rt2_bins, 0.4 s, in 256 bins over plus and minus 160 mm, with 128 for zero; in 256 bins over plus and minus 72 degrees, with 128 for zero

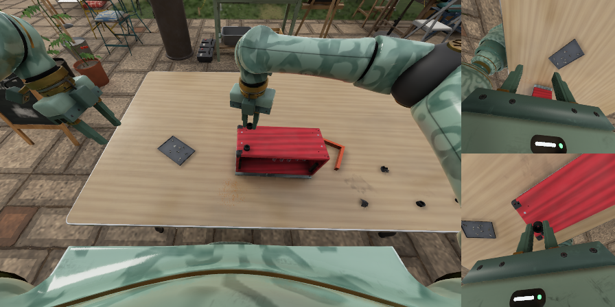R 488 -61 224, 0 -5 -100, -33 -94 5, 20. L 417 328 273, -9 -22 -97, 100 -6 -8, 60. Base. Head 0 57. Camera 142 0 585, 54 0 -84, 0 -100 0

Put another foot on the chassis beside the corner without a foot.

0 151 129 112 131 129 110 216 128 128 128 128 128 128 117 128 128 128 128 128
